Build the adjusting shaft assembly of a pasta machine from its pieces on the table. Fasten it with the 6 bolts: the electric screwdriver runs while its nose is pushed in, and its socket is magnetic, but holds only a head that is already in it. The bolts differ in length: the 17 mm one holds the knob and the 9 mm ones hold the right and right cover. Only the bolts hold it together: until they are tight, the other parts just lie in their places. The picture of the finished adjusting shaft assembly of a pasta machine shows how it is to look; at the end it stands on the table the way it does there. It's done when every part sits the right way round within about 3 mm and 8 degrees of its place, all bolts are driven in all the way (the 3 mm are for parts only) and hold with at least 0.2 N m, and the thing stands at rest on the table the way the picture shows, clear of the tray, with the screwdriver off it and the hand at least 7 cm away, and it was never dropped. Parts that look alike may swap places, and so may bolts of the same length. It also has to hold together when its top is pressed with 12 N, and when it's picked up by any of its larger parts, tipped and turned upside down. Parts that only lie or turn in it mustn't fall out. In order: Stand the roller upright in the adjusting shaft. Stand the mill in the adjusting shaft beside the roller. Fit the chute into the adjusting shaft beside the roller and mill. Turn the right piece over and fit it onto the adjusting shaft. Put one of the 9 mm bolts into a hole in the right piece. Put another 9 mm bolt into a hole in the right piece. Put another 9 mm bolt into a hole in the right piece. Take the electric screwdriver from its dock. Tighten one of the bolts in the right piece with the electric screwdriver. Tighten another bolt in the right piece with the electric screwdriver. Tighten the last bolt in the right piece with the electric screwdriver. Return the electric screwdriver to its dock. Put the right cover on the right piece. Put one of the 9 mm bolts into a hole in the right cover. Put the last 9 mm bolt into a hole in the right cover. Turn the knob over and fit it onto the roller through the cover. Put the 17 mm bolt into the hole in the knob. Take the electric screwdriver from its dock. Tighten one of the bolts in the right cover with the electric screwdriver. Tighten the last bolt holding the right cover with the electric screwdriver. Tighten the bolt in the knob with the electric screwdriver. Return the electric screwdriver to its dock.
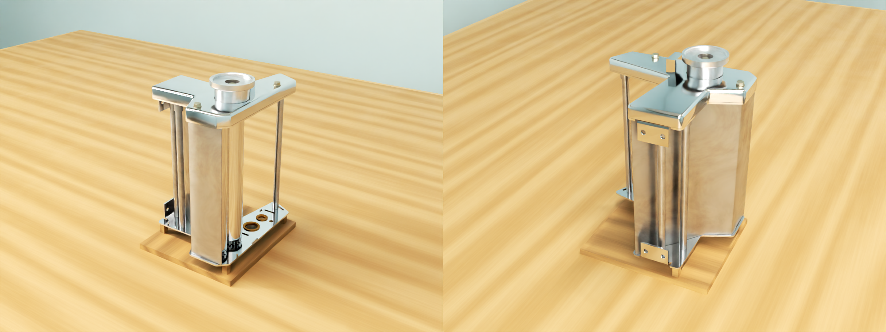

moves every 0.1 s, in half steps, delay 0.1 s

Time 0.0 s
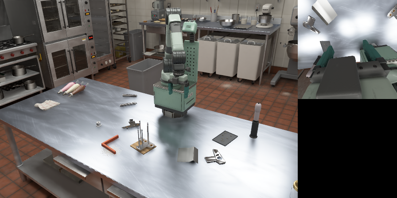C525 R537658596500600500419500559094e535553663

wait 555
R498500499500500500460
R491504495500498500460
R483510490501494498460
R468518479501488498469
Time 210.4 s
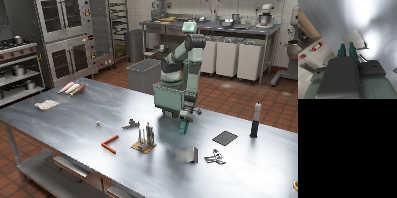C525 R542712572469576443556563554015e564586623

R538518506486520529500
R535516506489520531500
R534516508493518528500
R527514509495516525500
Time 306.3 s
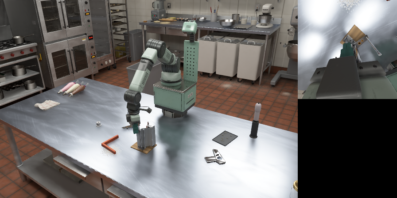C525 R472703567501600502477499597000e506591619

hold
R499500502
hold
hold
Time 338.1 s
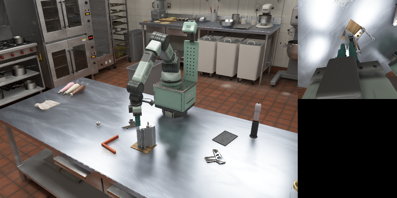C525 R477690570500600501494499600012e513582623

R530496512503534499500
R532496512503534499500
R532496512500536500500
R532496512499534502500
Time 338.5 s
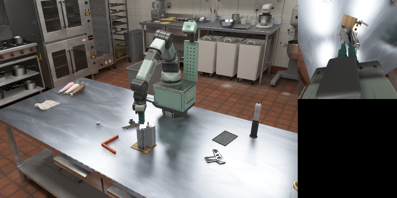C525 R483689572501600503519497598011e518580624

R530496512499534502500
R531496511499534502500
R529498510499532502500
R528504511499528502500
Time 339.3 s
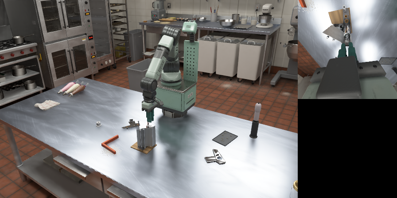C525 R495690577500600500558500581011e529575626

hold
hold
hold
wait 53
R500502500500504500500
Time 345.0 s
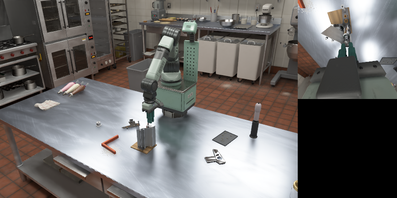C525 R495691577500600500559500581011e529576626

R500506500500506500500
R500512500500510500500
R498516499500516500500
R497518498500518500500
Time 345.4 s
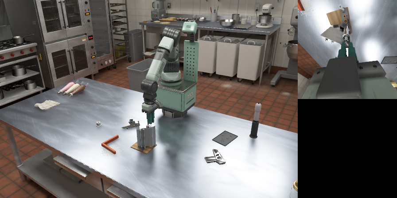C525 R495693577500600500564500577011e529577625

R497518498500518500500
R498514499500514500500
R500510500500508500500
R500504500500504500500
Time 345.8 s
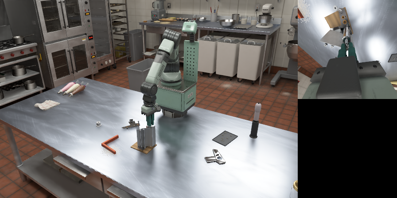C525 R494696577500600500573500569011e529579622

hold
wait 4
R500504500
R501506498
R500508500
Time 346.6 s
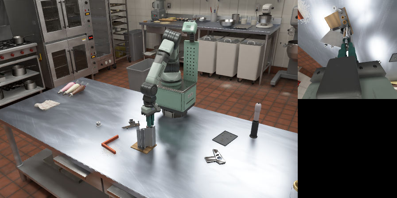C525 R494697577500600500573500568011e529580622

R500508500
hold
R500500500
hold
hold
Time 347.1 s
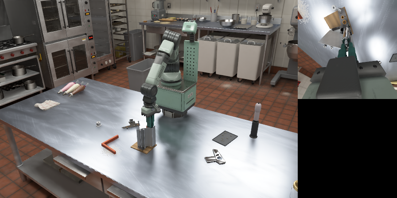C525 R494698576500600500573500568011e529580621

hold
hold
hold
R500500500500500500489
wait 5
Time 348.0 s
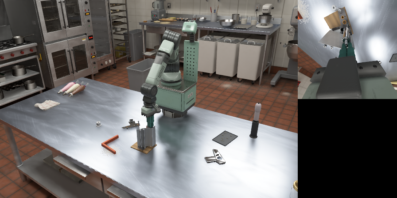C525 R494698577500600500573500568006e529580621

hold
hold
hold
hold
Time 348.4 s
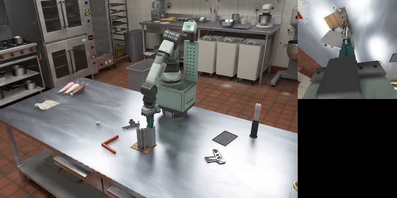C525 R494698577500600500573500568006e529580621

hold
hold
hold
R502500501
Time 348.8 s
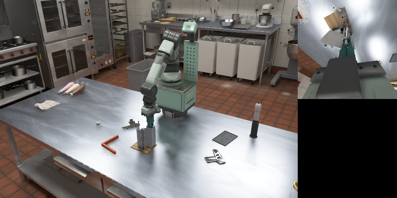C525 R494698577500600500573500568006e529580621

hold
R502500501
R503498502500498500500
R503498502500496500500
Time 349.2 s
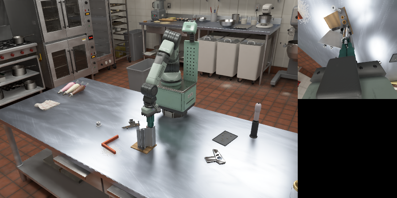C525 R494698577500600500573500568006e529580622

R504498500500490500500
R503496499500486500500
R500496500500482500500
R498498499500478500500
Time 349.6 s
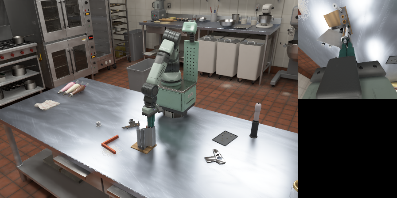C525 R495698577499600500568500574006e529580622

R498498499500476500500
R500498500498476499500
R500498500498476499500
R500498500500478500500
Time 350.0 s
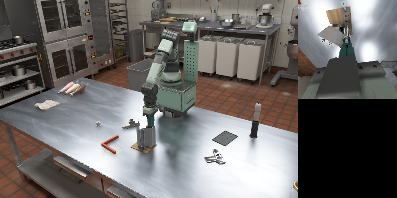C525 R495697577500600500553500585006e527579623

R501498498500484500500
R500498500500488500500
hold
hold
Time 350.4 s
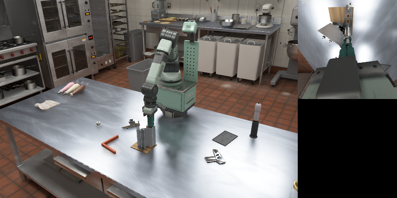C525 R495697577500600500543500590006e526579623

R500498500500498500500
hold
R500498500500500500500
hold
R500500500
R501502498
R501506498
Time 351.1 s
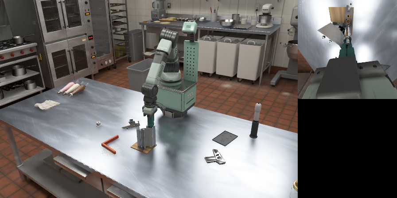C525 R495697577500600500543500590006e526579623

R500500500
hold
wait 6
R498502499
R500504500
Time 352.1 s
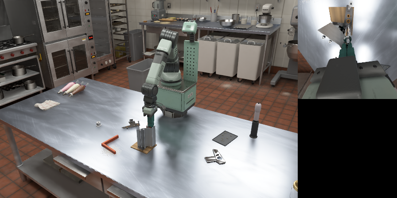C525 R495698577500600500543500590006e526579623

R501506498
R502506501
hold
R501504503
